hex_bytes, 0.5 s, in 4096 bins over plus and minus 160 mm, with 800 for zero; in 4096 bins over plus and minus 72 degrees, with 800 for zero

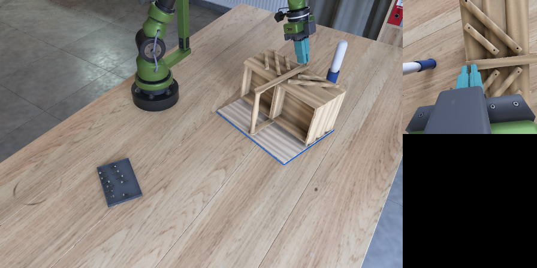R 327 575 950, 25 93 -28, -75 0 -67, 6. Camera 1533, 0 69 72, 100 -1 0

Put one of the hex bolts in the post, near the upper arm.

80980281D8107DC7DEFFA
